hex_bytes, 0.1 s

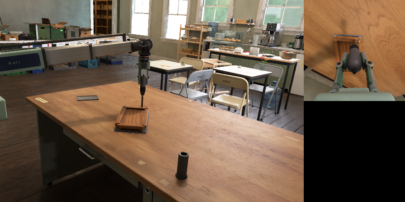R -32 369 1517, 0 100 0, 100 0 5, 34. Base. Camera 578, 2 31 95, 100 -6 0

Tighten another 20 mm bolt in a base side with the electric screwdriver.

800800800800800800BEF800800800
